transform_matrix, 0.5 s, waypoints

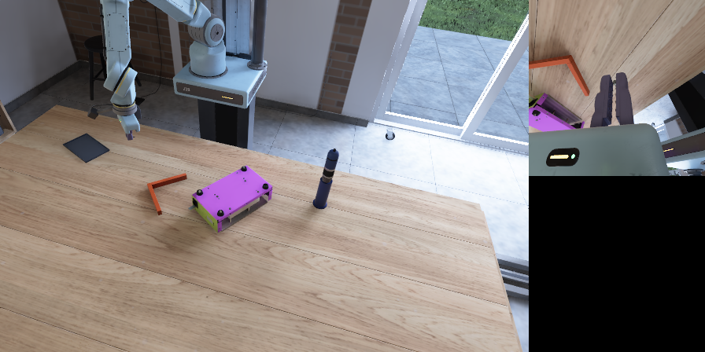R 573 -70 143, 6 -6 -100, -69 -72 0, 6. Base. Camera 1326 542 825, -71 -14 -69, -26 96 7
matrix: 0.718 -0.694 0.059 0.573 -0.691 -0.720 -0.055 -0.070 0.081 -0.001 -0.997 0.143; gripper: 0.006
base: 0.000 0.000 0.000

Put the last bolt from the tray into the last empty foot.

matrix: 0.871 -0.320 0.373 0.576 -0.294 -0.947 -0.125 0.115 0.393 -0.001 -0.920 0.165; gripper: 0.000
